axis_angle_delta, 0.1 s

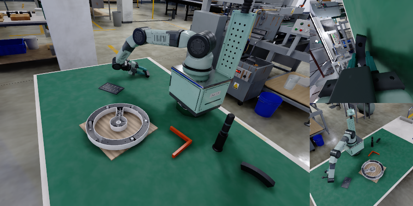R 58 -509 35, -91 23 -35, 34 -9 -94, 27. Camera 659 572 616, -45 -68 -58, -85 52 6

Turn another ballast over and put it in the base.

position: 0.0 0.0 -0.1; rotation: 0.41 0.88 0.23 0.6; gripper: 0.0
